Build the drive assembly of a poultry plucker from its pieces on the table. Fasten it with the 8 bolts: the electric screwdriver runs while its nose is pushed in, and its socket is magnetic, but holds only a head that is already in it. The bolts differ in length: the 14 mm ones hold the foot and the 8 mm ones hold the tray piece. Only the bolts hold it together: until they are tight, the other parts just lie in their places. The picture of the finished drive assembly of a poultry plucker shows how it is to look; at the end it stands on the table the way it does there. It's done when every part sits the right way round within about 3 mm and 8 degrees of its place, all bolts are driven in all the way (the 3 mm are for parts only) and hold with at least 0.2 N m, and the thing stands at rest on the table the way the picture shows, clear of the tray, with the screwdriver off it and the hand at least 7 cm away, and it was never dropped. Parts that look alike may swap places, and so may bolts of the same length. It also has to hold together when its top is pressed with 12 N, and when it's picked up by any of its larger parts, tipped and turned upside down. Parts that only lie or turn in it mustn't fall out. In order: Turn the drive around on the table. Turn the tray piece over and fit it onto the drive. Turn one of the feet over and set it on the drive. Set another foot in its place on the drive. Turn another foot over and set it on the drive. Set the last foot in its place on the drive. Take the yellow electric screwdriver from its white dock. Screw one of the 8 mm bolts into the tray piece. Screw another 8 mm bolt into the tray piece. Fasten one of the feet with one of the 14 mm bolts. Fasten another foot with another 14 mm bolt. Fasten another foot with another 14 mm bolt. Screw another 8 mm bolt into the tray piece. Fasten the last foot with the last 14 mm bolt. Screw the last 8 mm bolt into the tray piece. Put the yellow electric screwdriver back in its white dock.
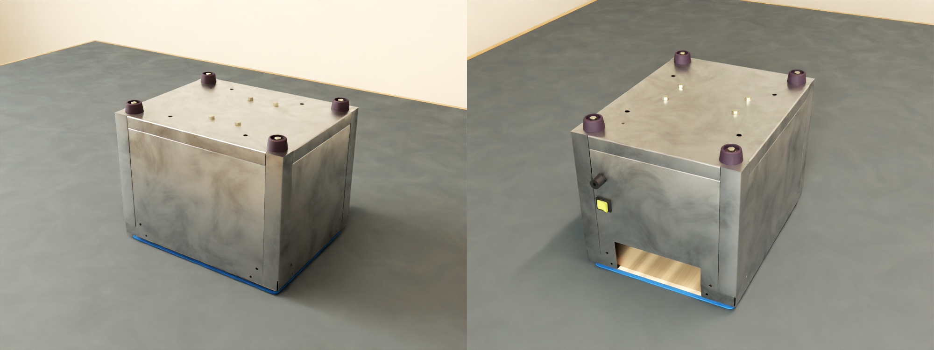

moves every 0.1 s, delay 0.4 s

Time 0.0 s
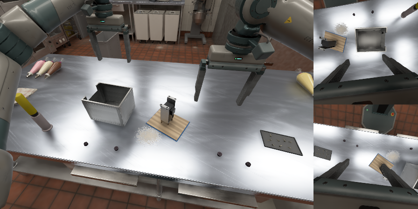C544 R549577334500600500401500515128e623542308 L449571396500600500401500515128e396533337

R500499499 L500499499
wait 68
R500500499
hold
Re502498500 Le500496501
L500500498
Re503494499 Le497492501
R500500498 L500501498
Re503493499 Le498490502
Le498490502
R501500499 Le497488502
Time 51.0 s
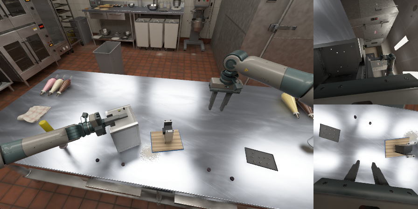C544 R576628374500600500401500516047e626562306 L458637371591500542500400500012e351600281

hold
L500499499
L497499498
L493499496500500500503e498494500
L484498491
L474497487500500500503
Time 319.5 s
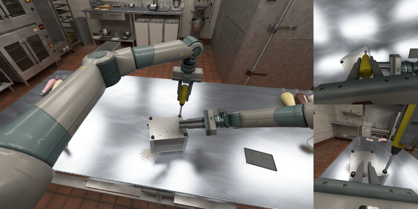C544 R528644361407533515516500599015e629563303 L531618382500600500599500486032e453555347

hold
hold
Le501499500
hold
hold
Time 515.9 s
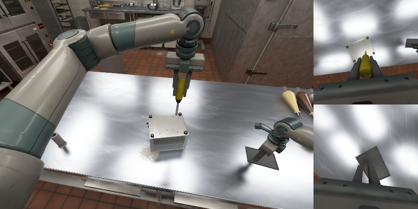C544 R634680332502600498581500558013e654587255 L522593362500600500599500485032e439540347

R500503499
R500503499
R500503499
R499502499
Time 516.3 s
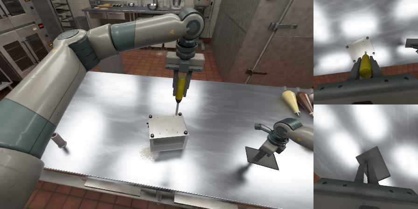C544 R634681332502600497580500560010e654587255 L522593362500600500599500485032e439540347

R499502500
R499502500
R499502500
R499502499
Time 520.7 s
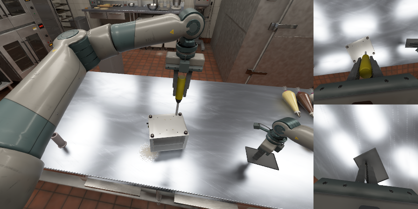C544 R634683334502600497579500561006e653588257 L522593362500600500599500485032e439540347

R499499499500500500500
hold
hold
hold
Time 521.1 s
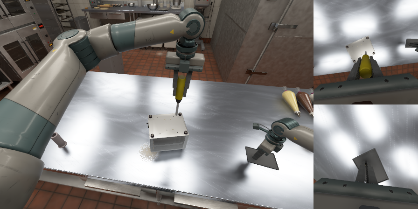C544 R634684335502600498579499561006e653589257 L522593362500600500599500485032e439540347

hold
R499498500500500500504
hold
hold
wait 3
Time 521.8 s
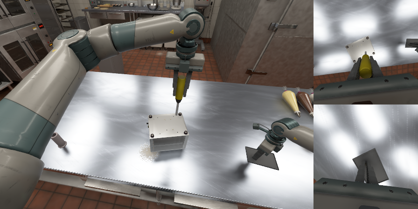C544 R634684335502600498579500561010e653589257 L522593362500600500599500485032e439540347

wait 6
R499497499
R499495498500500500505
R500493497
R502491496
R503491494
R504492492
R504494492
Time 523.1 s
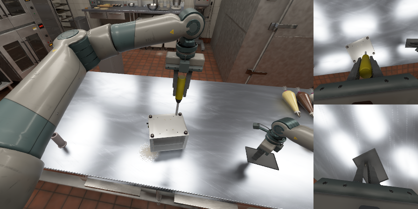C544 R634683334502600498579500561015e653588257 L522593362500600500599500485032e439540347

R503496493
R502497495
hold
hold
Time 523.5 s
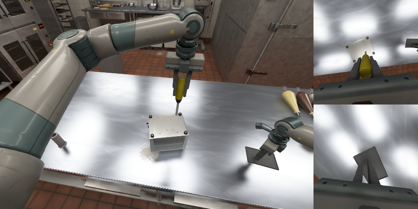C544 R636681333502600498579500561015e654587255 L522593362500600500599500485032e439540347

R499499499
hold
hold
hold
hold
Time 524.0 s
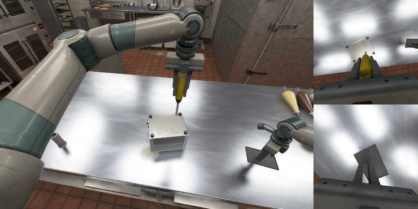C544 R637680332502600498579500561015e655586254 L522593362500600500599500485032e439540347

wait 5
R499499499500500500497
R499500499
R499502499500500500497
R499503499
R499504498
R499504498
R499504499
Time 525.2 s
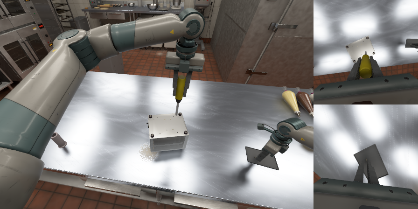C544 R637681332502600498579500561008e655586254 L522593362500600500599500485032e439540347

R499503499
R499502500
R499502499
R499502499
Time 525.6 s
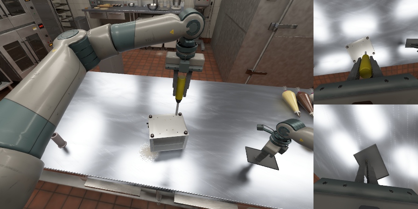C544 R637682331502600498579500561008e655587254 L522593362500600500599500485032e439540347

R499502499
R499502499
R499498499
hold
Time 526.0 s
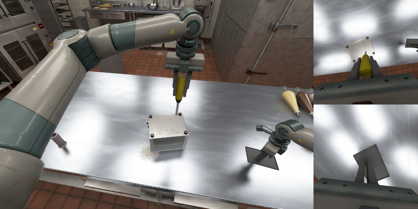C544 R637684332502600498579500561008e654588254 L522593362500600500599500485032e439540347

hold
hold
hold
hold
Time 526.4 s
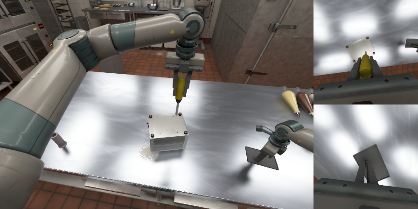C544 R637684332502600498579500561008e654588255 L522593362500600500599500485032e439540348

hold
hold
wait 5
R499499499500501500497
hold
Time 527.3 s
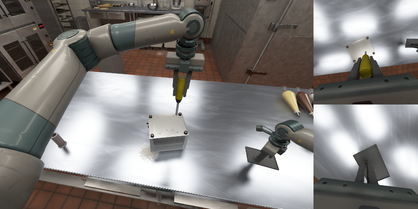C544 R637684331502600498579500561008e654588254 L522593362500600500599500485032e439540347

hold
hold
hold
hold
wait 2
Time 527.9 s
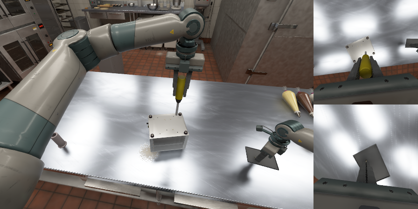C544 R637684331502600498580500560002e654588255 L522593362500600500599500485032e439540347

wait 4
R499498499501500499497
R499496500
R498493500501500500500
R492488502501498502500
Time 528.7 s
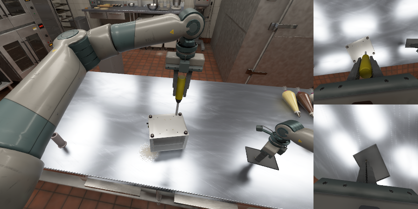C544 R637684331502600498580500560002e654588255 L522593362500600500599500485032e439540347

R484483504503497505500
R470479508505495510500
R456476512508493514500
R444475516510491518500
